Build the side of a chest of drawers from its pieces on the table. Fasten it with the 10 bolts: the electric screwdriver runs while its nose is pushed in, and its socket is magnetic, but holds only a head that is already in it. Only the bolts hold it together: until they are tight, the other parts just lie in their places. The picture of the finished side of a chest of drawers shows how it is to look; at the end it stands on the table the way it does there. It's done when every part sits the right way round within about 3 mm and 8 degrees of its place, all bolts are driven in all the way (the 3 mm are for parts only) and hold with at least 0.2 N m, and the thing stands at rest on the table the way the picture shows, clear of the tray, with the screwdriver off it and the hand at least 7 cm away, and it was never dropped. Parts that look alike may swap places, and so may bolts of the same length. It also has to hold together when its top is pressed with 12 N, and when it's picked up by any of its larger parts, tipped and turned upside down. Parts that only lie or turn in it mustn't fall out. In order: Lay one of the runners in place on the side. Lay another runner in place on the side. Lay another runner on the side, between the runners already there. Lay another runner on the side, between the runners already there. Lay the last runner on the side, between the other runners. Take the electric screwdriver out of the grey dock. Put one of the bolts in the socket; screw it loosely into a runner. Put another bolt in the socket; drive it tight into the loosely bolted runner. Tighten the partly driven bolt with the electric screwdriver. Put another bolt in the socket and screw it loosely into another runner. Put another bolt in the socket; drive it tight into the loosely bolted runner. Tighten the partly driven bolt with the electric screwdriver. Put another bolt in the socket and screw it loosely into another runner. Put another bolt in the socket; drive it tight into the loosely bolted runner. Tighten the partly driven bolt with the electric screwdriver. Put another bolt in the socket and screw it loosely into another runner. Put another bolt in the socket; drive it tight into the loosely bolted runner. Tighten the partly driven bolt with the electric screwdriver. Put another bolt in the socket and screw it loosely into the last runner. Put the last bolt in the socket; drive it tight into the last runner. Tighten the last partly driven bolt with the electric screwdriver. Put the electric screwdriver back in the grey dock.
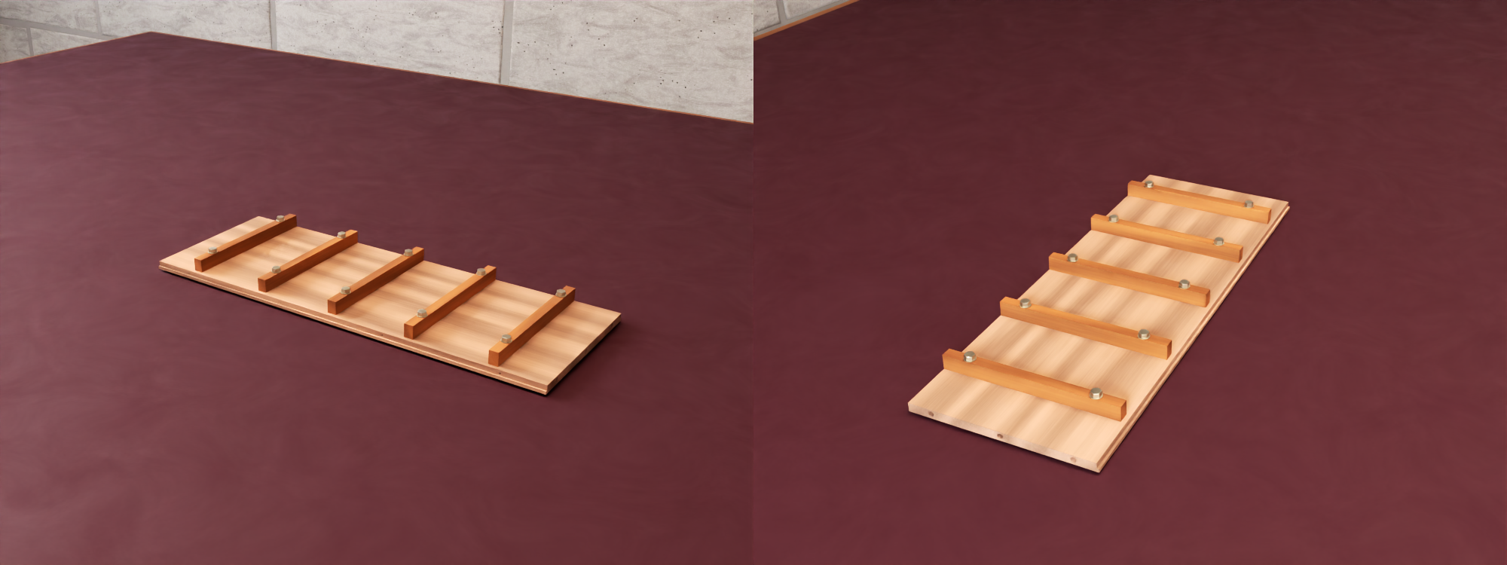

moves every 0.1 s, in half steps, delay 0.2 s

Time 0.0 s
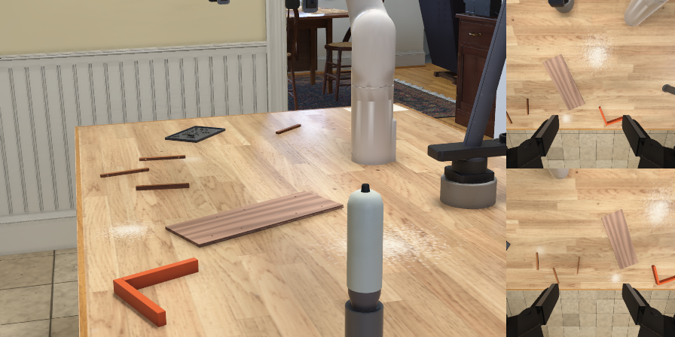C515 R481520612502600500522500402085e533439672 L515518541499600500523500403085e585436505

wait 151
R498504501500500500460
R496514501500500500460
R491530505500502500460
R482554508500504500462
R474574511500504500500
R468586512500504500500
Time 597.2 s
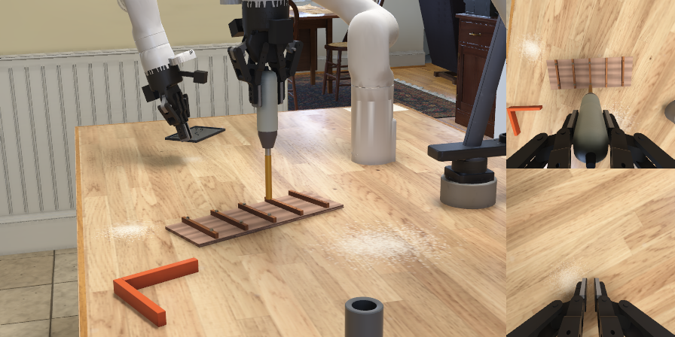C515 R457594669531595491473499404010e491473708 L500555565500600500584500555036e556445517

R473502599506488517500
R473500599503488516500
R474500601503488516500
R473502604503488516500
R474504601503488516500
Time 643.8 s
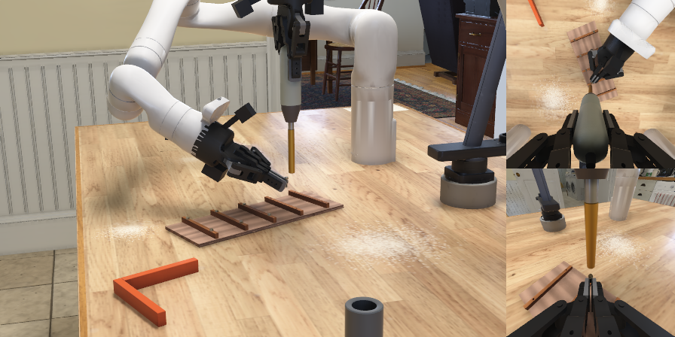C515 R506596575584547473470500405002e458519662 L511546572501600500474500596036e567441523

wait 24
L496502501
L492504502
L490508503
L490506503
L492504502
R500498500 L496502501
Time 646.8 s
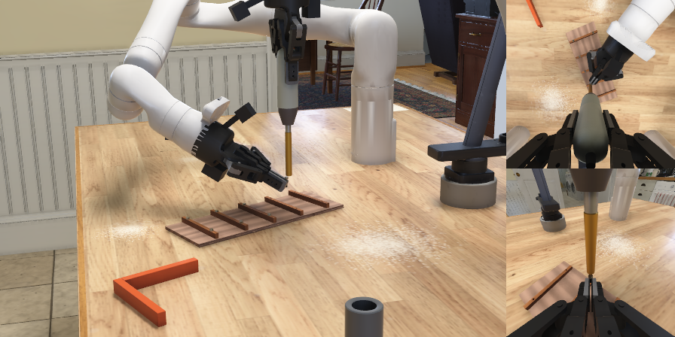C515 R506596575584547473470500405002e458519662 L510547572501600500474500596036e566442524

hold
L500502500
hold
L502502499
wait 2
L500502500
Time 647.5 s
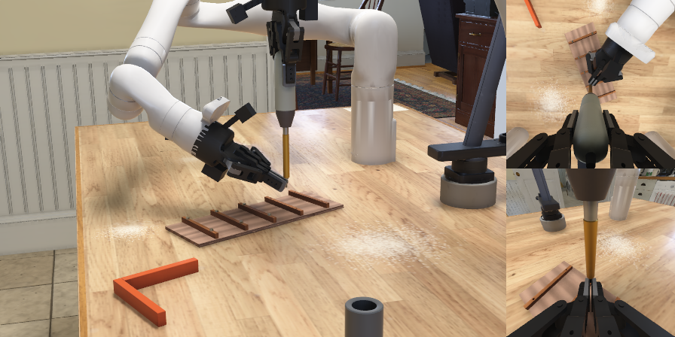C515 R506596575584547473470500405002e458519662 L509548573501600500474500596036e565442525

hold
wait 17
L500502500500504500500
L500502500500516500500
L500500500500528500500
L500500500500532500500
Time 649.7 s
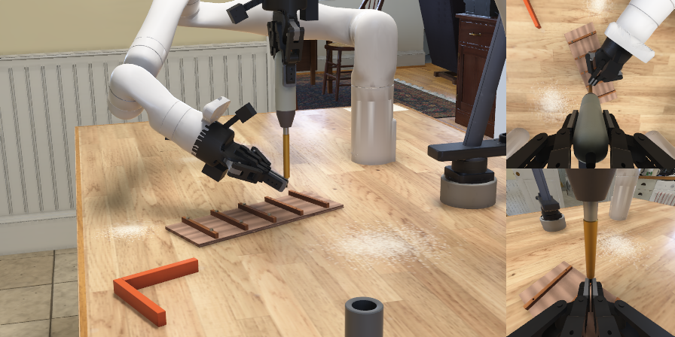C515 R506596575584547474470500405002e458519662 L509548573500600500476500597036e565442525

L500500500500532500500
L500500500500532500500
L500500500500532500500
L500500500500532500500
L500500500500530500500
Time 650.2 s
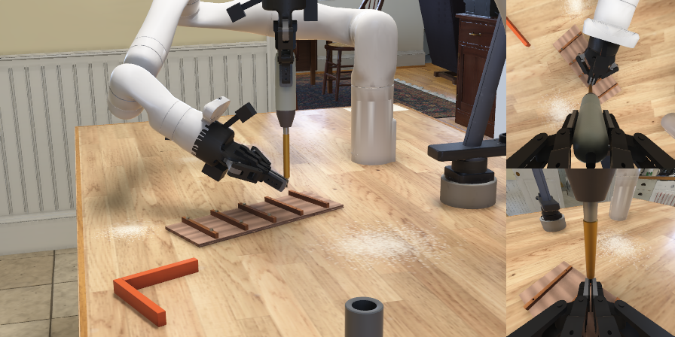C515 R506596575584547474470500405002e458519662 L509548573500600500506500600036e564442523

L499500498500530500500
L500500500500532500500
L500500500500532500500
L500500500500532500500
L500500500500532500500
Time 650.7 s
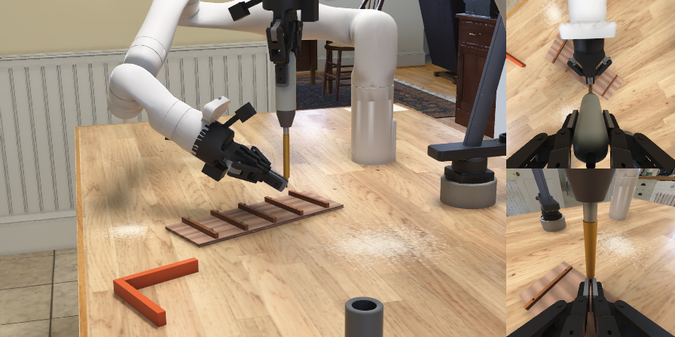C515 R506596575584547473470500405002e458519662 L509548573500600500535500594036e563442522

L500498500500530500500
L500498500500530500500
L500498500500532500500
L500498500500532500500
L500498500500532500500
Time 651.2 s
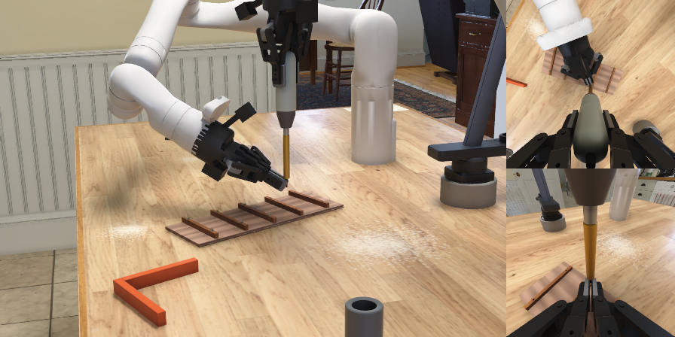C515 R506596575584547473470500405002e458519662 L509548573500600500561500579036e562442521

L500498500502532499500
L500498500500530500500
L501498502500530500500
L500498500499526498500
L500498500501506497500
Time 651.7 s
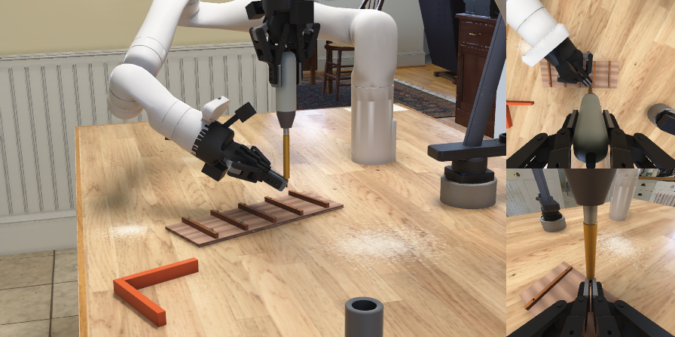C515 R506596575584547473470500405002e458519662 L509548574500600499580501560036e561443519

L500498500502492499500
L501498502500492500500
L501498502
hold
hold
